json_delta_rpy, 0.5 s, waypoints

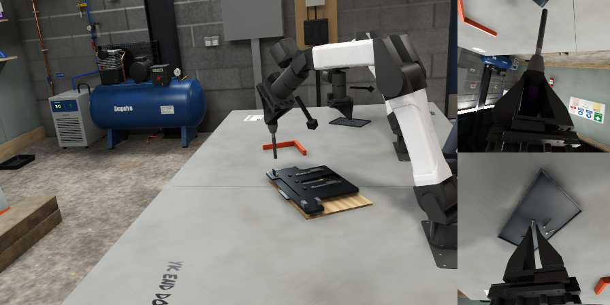R 238 -679 26, 0 0 -100, -33 94 0, 9. L 474 -32 201, 62 -49 -62, 62 79 -1, 30. Camera 276 1222 540, 25 -91 -32, -97 -23 -10

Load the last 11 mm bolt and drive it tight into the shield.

{"right": {"position": {"x": 0.4, "y": 0.5, "z": -2.6}, "rotation": {"roll": 0.1, "pitch": 0.1, "yaw": -2.4}}, "left": {"position": {"x": -0.1, "y": 0.0, "z": -0.1}, "grip": 0.26}}
